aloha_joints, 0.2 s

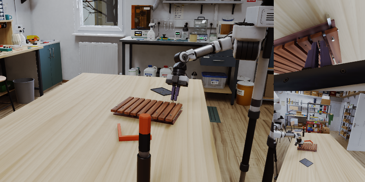R joints 101 91 -107 134 -80 57 136, 544 -93 66, 13 44 -89, -94 33 3, 6. Torso joints 631. Base. Camera 547 1205 494, 14 -95 -29, -99 -15 1
[1.756, 1.593, -1.859, 2.335, -1.403, 1.002, 2.375, 0.06, 0.631, 0.000, 0.000, 0.000]

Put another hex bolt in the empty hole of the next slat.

[1.754, 1.590, -1.867, 2.332, -1.410, 0.999, 2.375, 0.00, 0.631, 0.000, 0.000, 0.000]
